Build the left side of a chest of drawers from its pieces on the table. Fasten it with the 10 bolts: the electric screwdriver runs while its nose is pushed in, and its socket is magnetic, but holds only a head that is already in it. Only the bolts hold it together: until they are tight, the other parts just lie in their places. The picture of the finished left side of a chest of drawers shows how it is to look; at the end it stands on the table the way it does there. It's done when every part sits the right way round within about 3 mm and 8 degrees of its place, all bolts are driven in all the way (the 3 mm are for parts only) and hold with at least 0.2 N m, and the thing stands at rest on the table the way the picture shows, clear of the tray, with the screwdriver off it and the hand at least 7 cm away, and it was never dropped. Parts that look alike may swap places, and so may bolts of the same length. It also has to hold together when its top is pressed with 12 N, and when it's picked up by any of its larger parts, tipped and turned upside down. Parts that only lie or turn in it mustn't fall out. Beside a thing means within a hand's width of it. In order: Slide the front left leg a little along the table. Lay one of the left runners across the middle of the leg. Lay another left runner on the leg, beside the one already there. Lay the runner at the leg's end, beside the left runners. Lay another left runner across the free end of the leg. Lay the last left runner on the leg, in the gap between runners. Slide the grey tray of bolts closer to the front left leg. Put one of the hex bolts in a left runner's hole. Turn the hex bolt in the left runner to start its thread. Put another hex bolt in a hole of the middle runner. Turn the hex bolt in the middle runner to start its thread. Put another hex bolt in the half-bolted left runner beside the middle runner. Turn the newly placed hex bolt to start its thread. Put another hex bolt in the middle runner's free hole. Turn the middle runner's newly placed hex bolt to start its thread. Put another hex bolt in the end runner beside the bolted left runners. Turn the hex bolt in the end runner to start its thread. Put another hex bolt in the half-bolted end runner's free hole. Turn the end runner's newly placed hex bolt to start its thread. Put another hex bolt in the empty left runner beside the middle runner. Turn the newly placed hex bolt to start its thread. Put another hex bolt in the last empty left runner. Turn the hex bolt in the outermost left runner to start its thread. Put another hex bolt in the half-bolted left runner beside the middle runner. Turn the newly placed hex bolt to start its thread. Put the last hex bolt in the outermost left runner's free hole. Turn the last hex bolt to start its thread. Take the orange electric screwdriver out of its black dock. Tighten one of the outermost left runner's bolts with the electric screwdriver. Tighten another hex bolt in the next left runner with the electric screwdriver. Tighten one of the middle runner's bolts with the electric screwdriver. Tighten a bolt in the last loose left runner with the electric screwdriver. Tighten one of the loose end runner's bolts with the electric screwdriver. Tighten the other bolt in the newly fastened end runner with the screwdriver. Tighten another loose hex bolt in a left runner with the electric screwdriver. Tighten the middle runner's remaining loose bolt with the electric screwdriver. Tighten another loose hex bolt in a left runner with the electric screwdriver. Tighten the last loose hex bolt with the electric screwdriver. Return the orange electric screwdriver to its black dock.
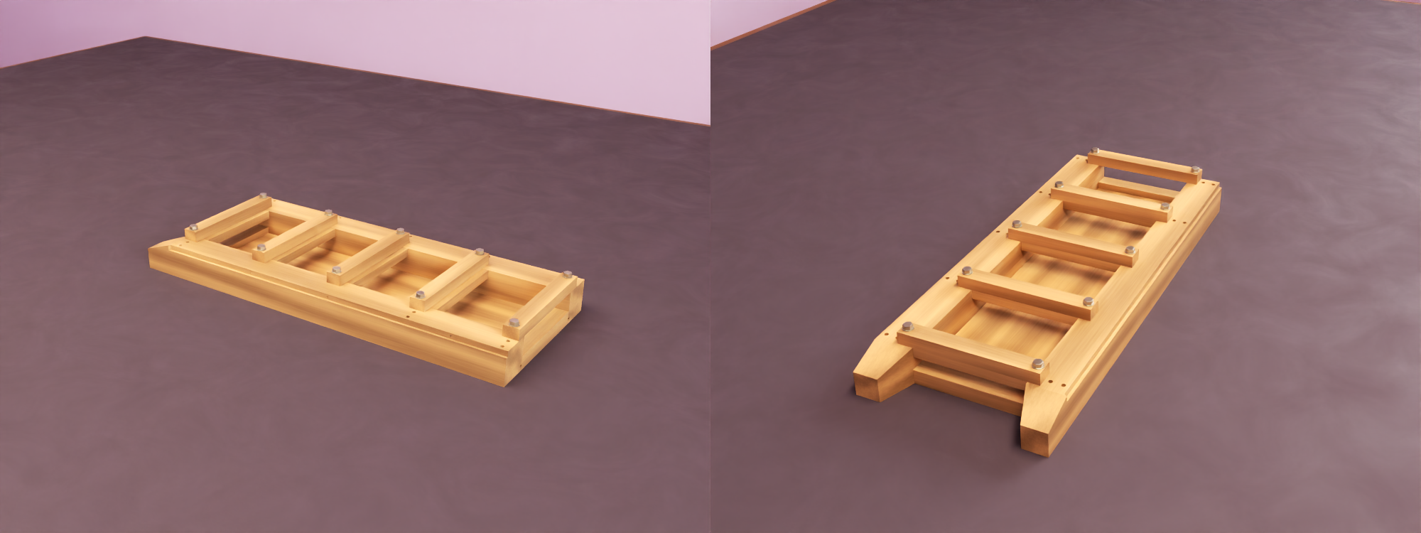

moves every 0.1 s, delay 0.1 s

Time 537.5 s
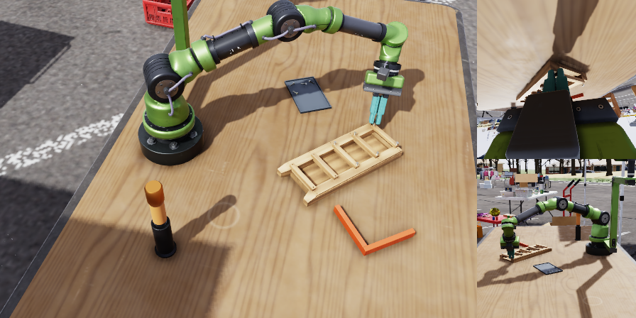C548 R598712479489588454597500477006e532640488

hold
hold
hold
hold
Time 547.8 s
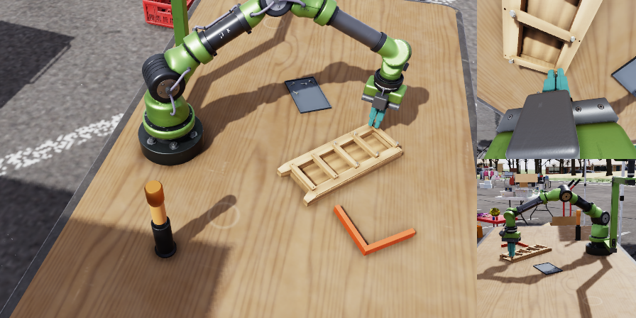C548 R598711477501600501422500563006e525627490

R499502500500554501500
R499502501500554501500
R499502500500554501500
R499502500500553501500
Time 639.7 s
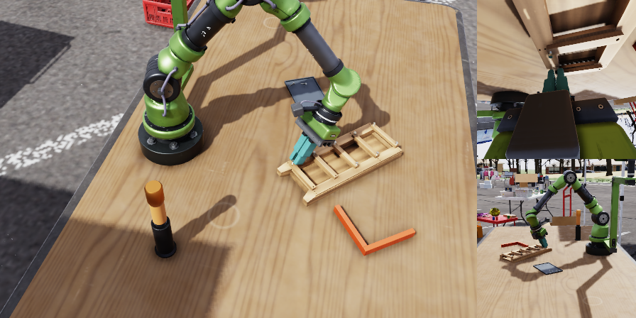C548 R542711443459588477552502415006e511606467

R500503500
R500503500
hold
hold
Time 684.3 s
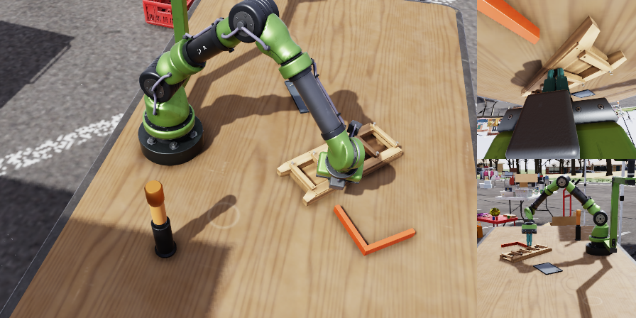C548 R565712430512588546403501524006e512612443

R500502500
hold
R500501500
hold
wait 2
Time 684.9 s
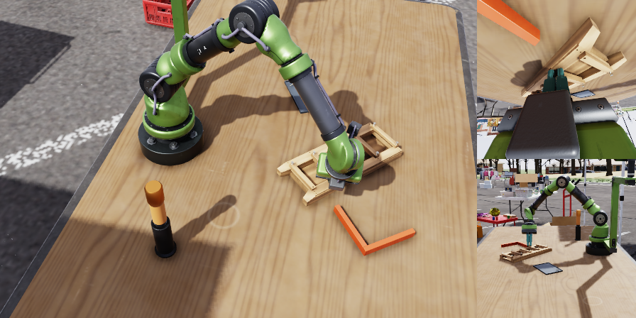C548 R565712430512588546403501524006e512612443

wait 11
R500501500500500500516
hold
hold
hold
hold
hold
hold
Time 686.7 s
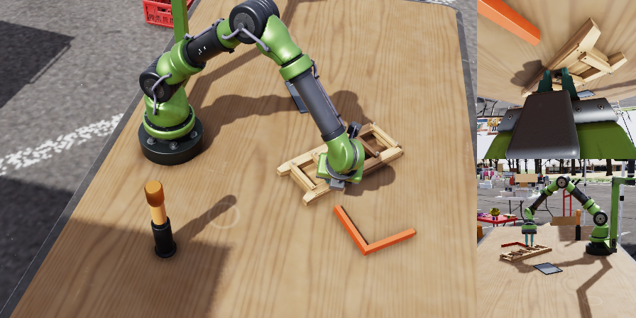C548 R565712430512588546403501524022e512612443

R500499500
R500497500
R500493500
R499489500499499499500
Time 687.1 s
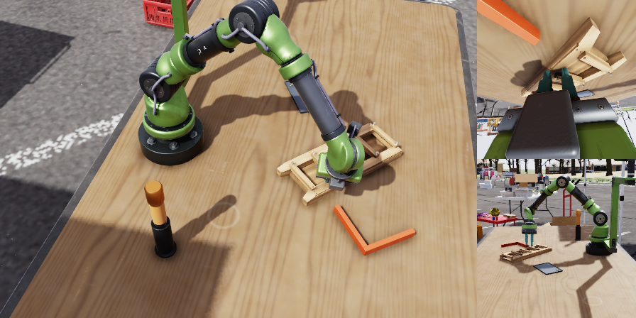C548 R565711430512588546403501524022e512612443

R499489500498493497500
R500491500496484493500
R501493500494474488500
R501497501492464484500
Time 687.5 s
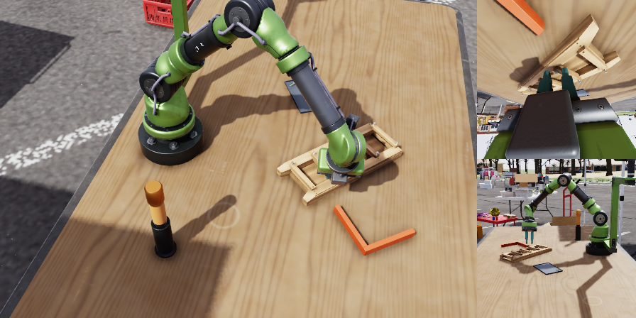C548 R564707430512589544401510507022e509609444

R500499501490457482500
R500499501489455482500
R501500501490454483500
R501500501490453484500
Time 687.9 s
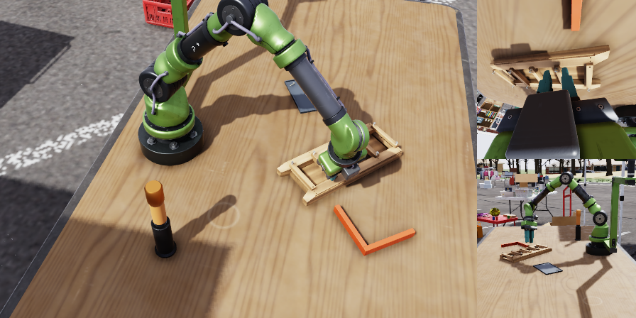C548 R565706431509592537423530444022e506607443

R500500501490452484500
R500500501491452485500
R500500501491452487500
R500500501491452488500
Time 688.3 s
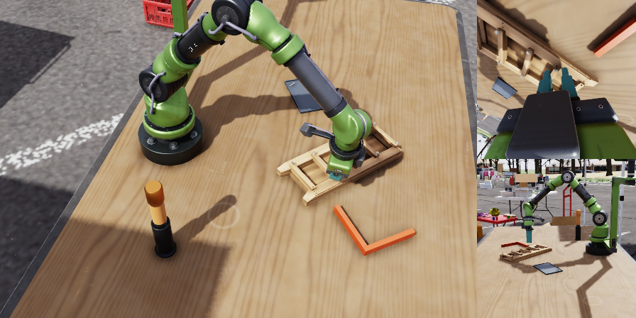C548 R565706431507595529488530405022e503606441

R500500501491451488500
R500500501492451490500
R500500501492451491500
R500500501492451492500
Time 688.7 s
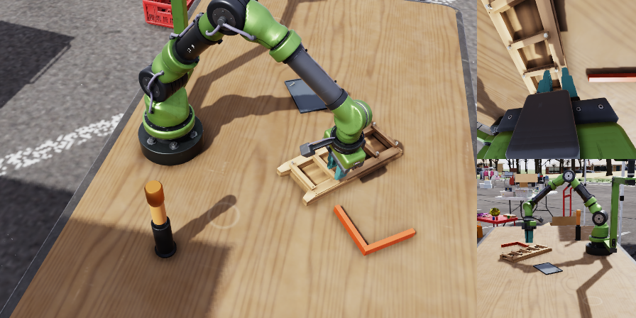C548 R565706431504598520559514421022e502605440

R500499502492450493500
R500500501493450494500
R501500501493450495500
R501500501493450496500
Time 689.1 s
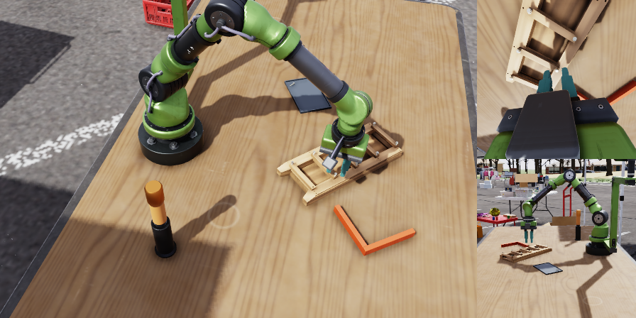C548 R565706432502599512599500483022e501605439

R500500501494451498500
R500501501494452499500
R500501501495458499500
R500502501496467499500
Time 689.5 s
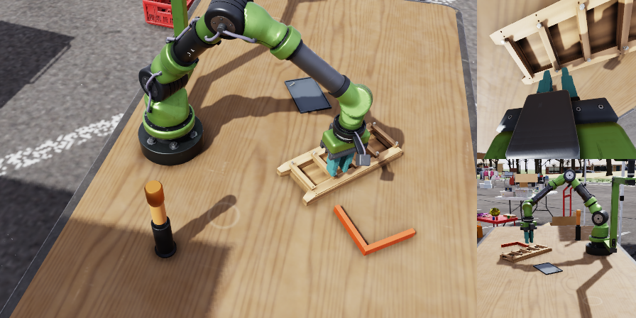C548 R565706432500600503584498554022e501606438

R500502500497480500500
R500502501499491500500
hold
hold
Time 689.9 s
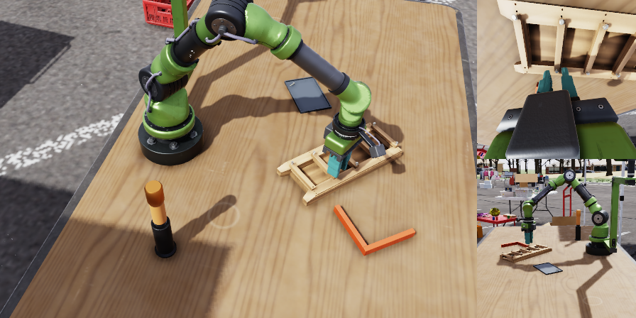C548 R565707433500600500567500574022e501606437

hold
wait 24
R500503500
R500506499
R500506499
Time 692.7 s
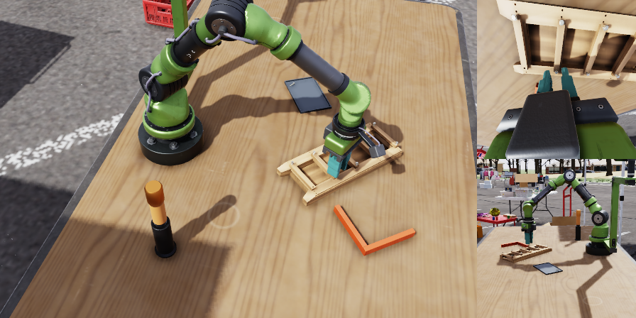C548 R565708433500600500568500573022e501607437

R500505500
R500504500
R500503500
R500502500
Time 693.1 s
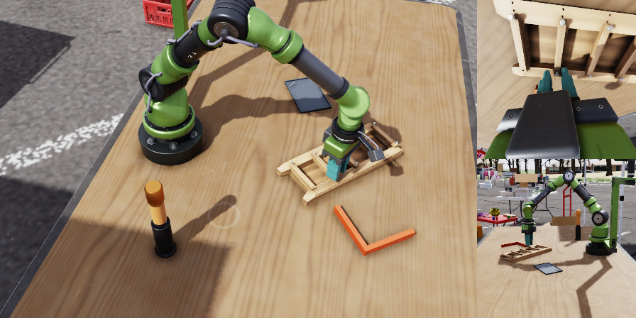C548 R565710432500600500568500573022e502607437

hold
hold
R500500500500500500494
hold
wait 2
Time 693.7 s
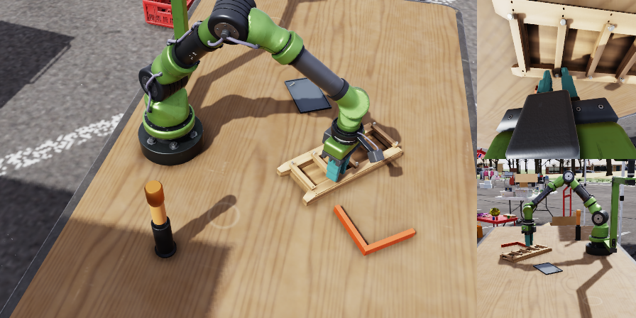C548 R565711432500600500568500573022e502607437

hold
R500500500500500500494
hold
R500500500500500500497
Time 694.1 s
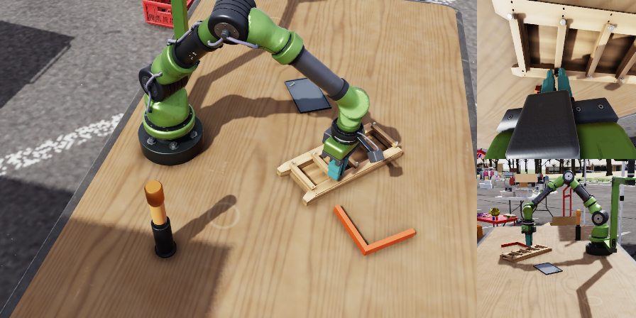C548 R565711432500600500568500573010e502607436

hold
R500500500500500500497
hold
hold
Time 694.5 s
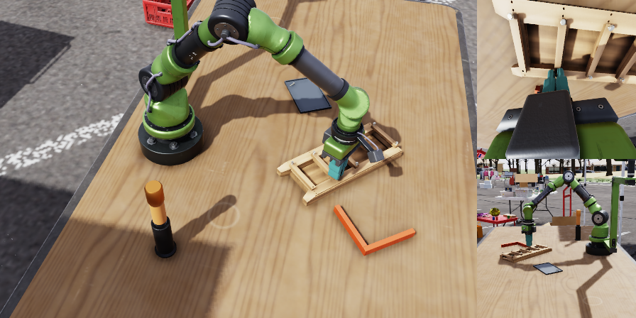C548 R565711432500600500568500573006e502607436

R500500500500500500504
R500501500
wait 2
R500502500500508500500
R500502500500529500500
R500502500500546500500
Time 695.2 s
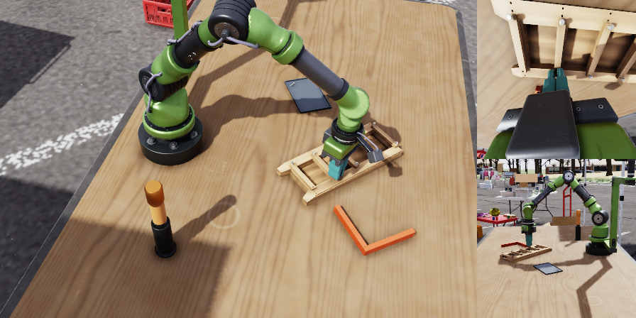C548 R565711432500600500575500566006e502607438

R501502500500553500500
R501502500500554500500
R501501500500554500500
R500501500500553500500
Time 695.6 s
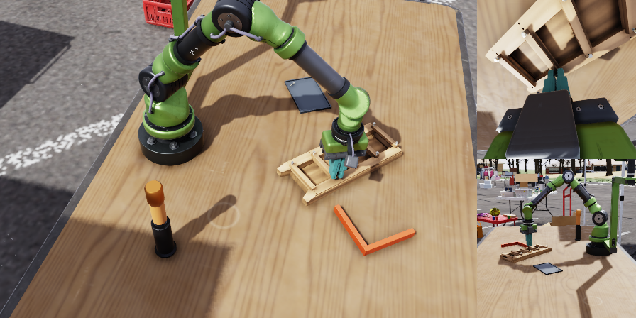C548 R565711432500600500600500494006e504606443

R500502500500553500500
R500502500500554500500
R500502500500554500500
R500502501500554499500
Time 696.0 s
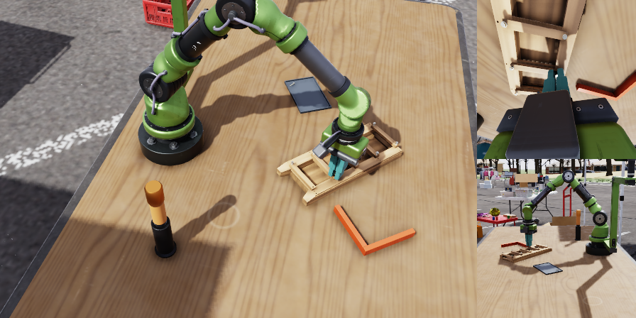C548 R565711432500600500565500424006e506605448

R500502500500554499500
R500502500501553500500
R500502500501553500500
R500502500500554500500
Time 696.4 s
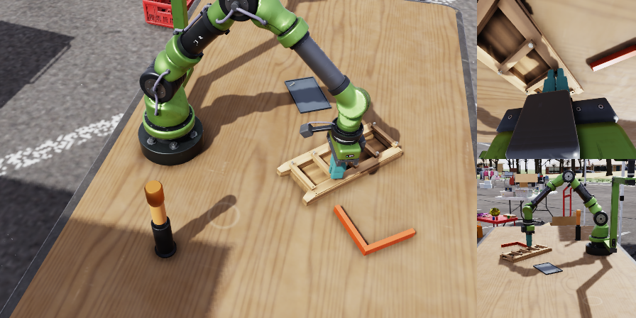C548 R565711432500600500491501400006e508605453

R500502500500554500500
R501501500500554500500
R501501500500554500500
R501501500500553500500
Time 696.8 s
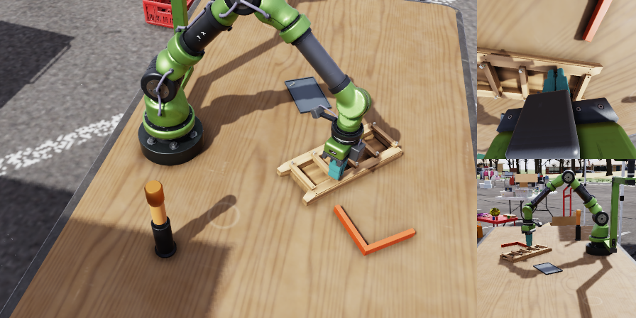C548 R565711432500600500422500438006e510606459

R501501500500553500500
R500501500500554499500
R500501500500554499500
R500501500500553500500
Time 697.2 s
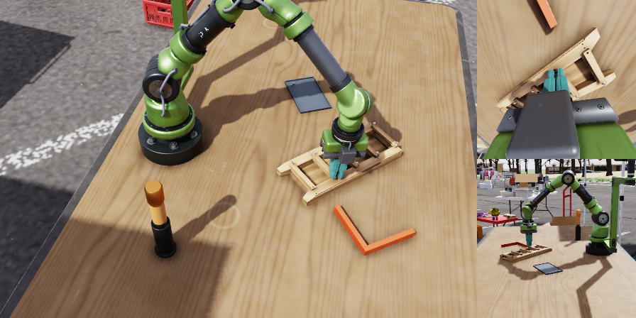C548 R565711432500600500401500513006e512607465

R501501500500553500500
R501501500500553500500
R501501500500553500500
R501502500500553500500
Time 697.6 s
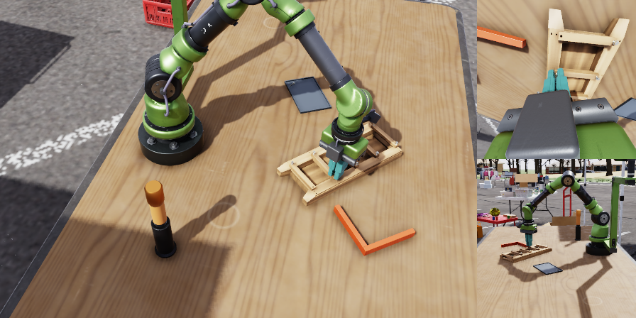C548 R565711432500600500441500580006e514609471

R501502500500553500500
R501501500500553500500
R501501500500553500500
R500501500500553499500
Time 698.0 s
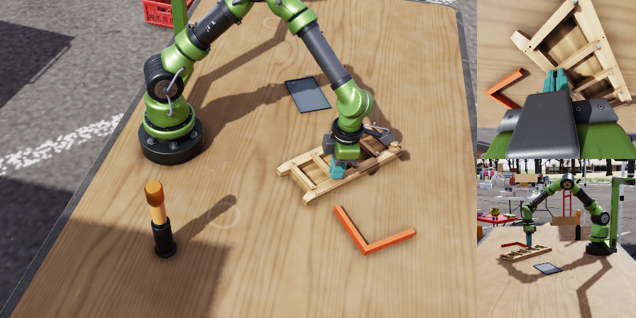C548 R565711432499600500517500599006e518613479

R500501500500553499500
R500501500500545500516
R501501500500525501500
hold
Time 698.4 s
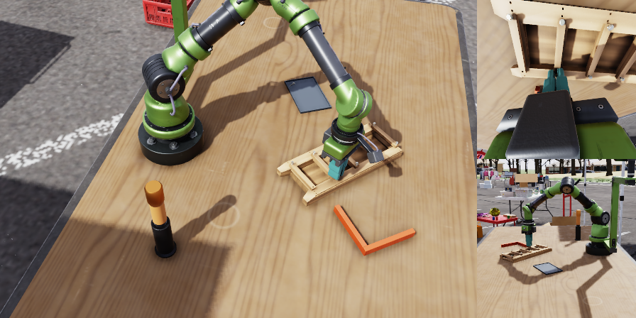C548 R565711432500600500576500565006e520618484

hold
hold
hold
hold
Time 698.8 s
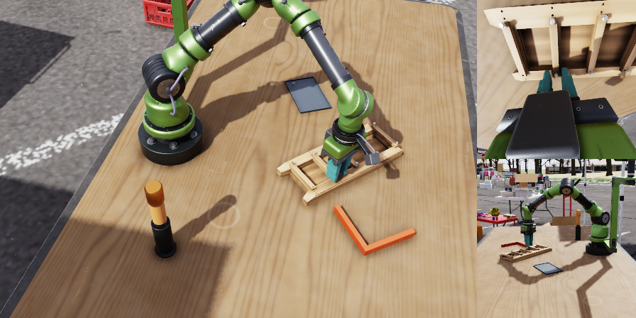C548 R565711432500600500578500563022e520618484

hold
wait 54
R500499500
R499496500
R499493502499499500500
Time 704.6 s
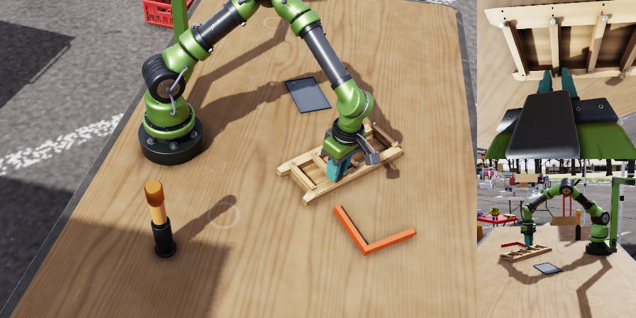C548 R565711432500600500578500563022e520617484

R498491507499497501500
R497489514498494503491
R494489524497489506500
R492491534496485508500
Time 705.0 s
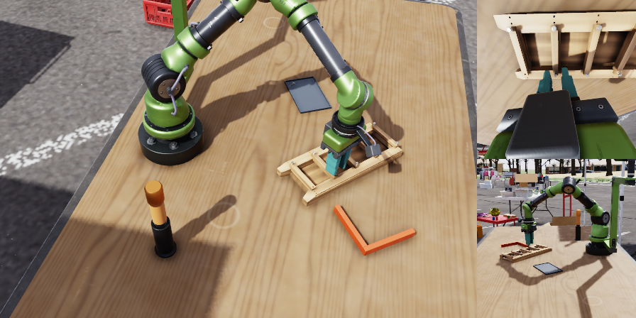C548 R564706437497600498573504568022e516615489

R490495542496482510500
R489498547496480512500
R488499550496480513500
R488500550497480513500
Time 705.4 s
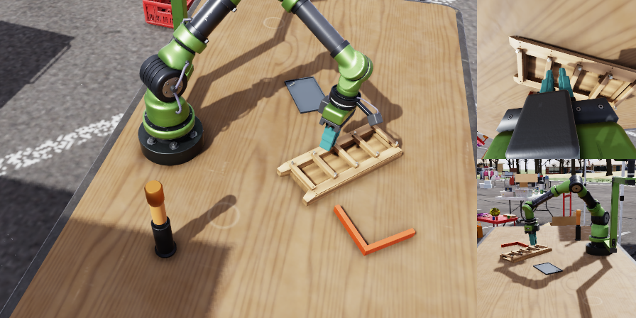C548 R560704456483598489549518585013e510615501

R488500549498480513500e489500514
R488499549498480514500e493496503
R489498550499480515500e499497497
R490497549500481515500e504502499
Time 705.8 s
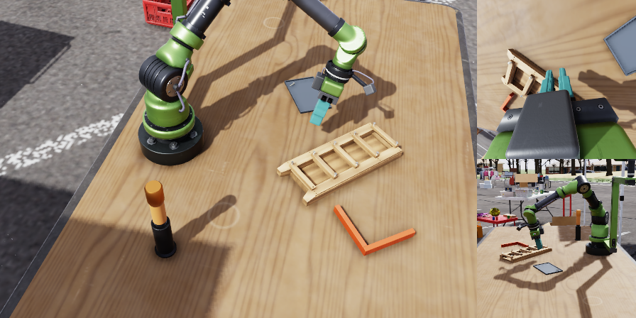C548 R555704478468592478516528594013e506614504

R491497548501482516500e508508501
R491499548502482516500
R491500547503482517500
R491501547503483518500e515524509
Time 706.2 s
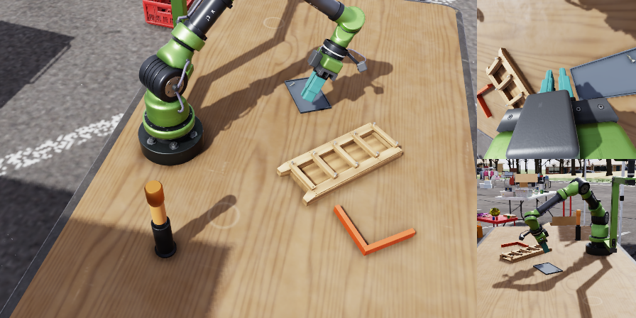C548 R551703499455583468483526595013e510620508

R491504547503484518500
R492508545504485517500
R492513541504486517500
R493516534504488516500
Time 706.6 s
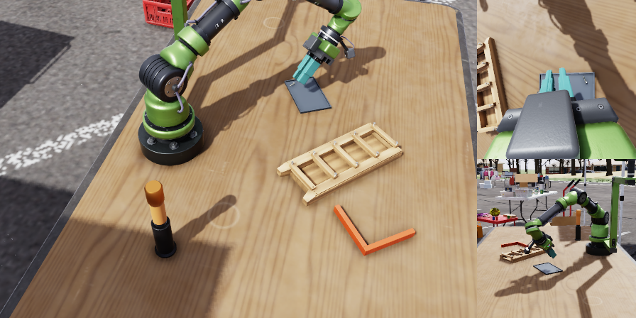C548 R548705519443572460454513588013e517635513

R495519524504491512500
R498518515503494508500
R499513507
R500507502500499502500
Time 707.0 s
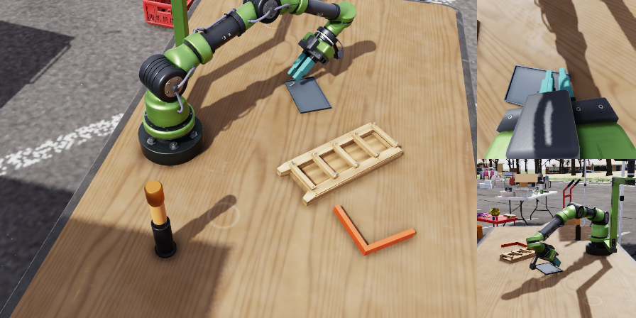C548 R547713529437564455442501582013e521649516

hold
R501501500
hold
hold
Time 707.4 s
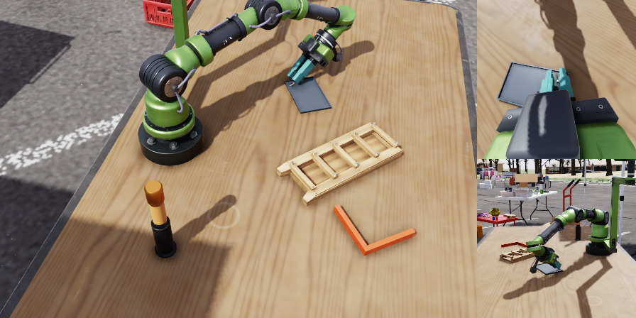C548 R547714529437563455442500581013e521651516

hold
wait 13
R500501499
R500503499
R500504500
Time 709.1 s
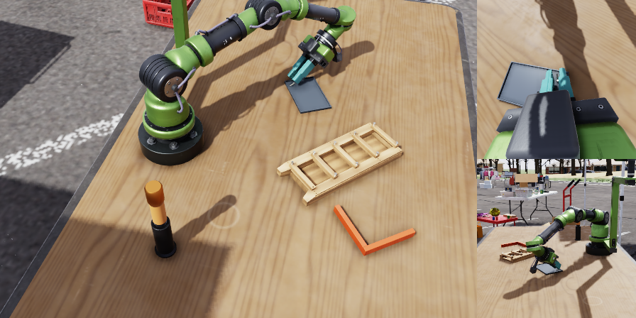C548 R547714528437563455442500581013e521651516

R500504500
R500503500
R500503499
R501502499
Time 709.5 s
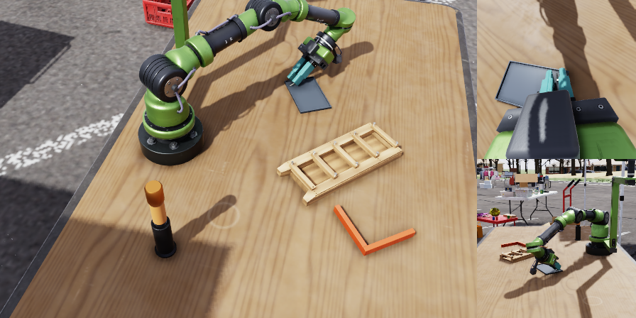C548 R547716528437563455442500582013e521652516

R501502498
hold
hold
R501500500
R501500500500500500496
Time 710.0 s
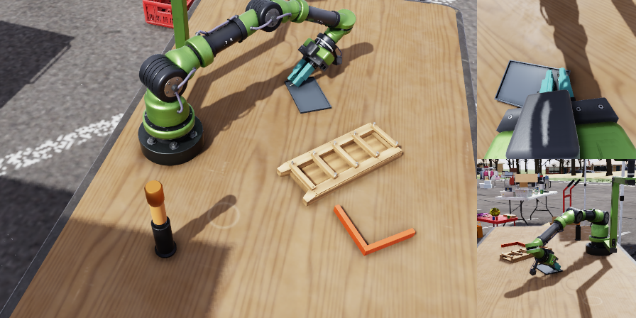C548 R547716528437563455442500582013e521652515

hold
R500500500500500500496
R500500500500500500504
R500500500500500500504
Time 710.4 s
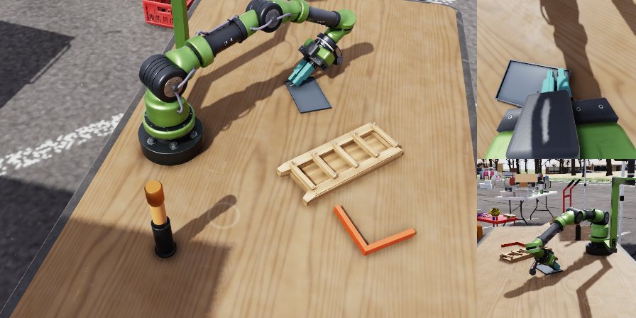C548 R547716528437563455442500582008e522653515

hold
R500500500500500500504
hold
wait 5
Re494500507
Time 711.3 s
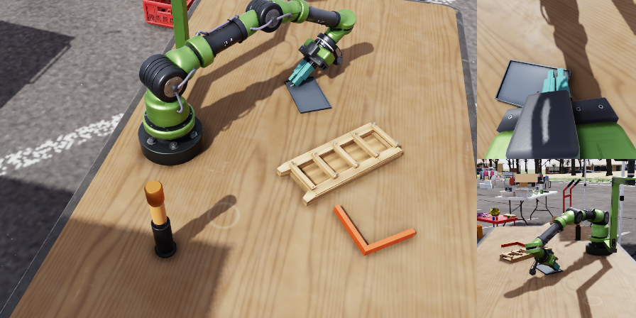C548 R547716528437563455442500582006e522653515

Re494500507
Re496500505
R500500500e497499503
Re497499503
Re497499503
Re497499503
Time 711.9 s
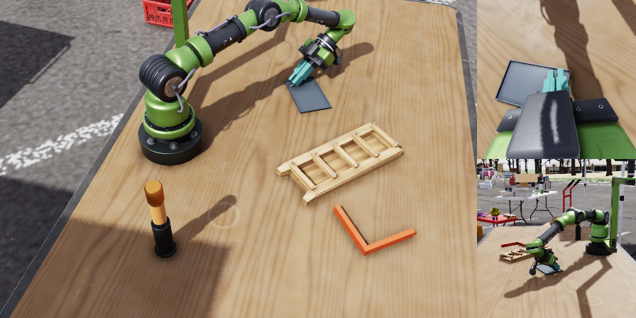C548 R547716528437563455442500582006e521653516

R500499500
R500496500501500500500
R500491498503499500500
R501484495506497501500
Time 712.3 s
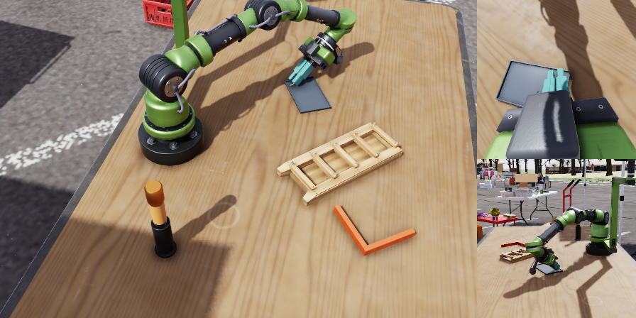C548 R547715527437564456442498581006e520650516

R502479489511494503500
R502477480516492505500e499459480
R502478470520489505500
R502484461523487505500
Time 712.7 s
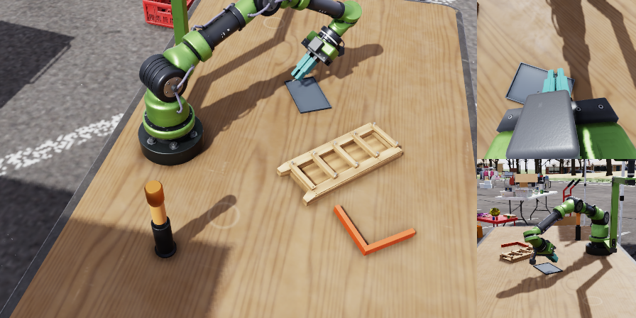C548 R548705519438570464433478571006e519633508

R503490455525486504500
R504495451525486504500
R504497450524485503500
R503498450524484502500
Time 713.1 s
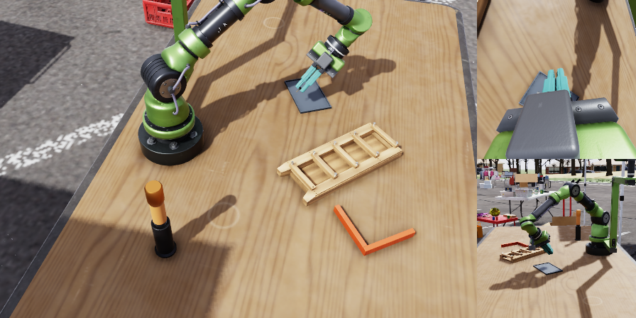C548 R549702498441578479422452541006e518619492

R503498451524484501500
R504499451524484500500
R505499451524483498500
R504499452523483497500
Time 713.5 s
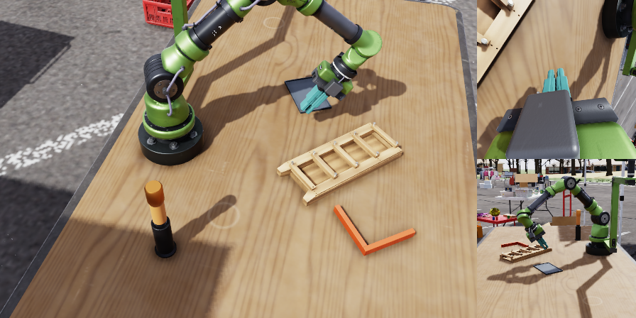C548 R550702476445583495417445501006e517612476

R503499452523482497500
R502500451522482496500
R502501451522482494500
R502501450522482493500
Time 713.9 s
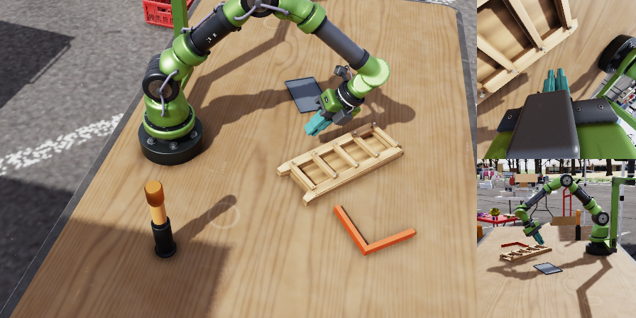C548 R551702455451586510418458462006e515610460

R503501450521482492500
R504503451521482491500
R504505453520482491500
R503507458518483491500
